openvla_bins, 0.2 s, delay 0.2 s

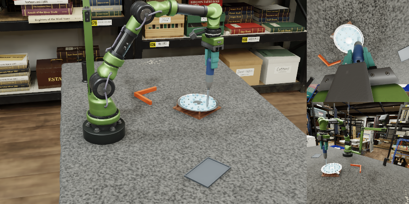R 246 -161 1595, 2 91 42, 42 38 -82, 34. Camera 1534, 1 -90 -43

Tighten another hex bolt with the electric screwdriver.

128 128 129 126 128 129 0
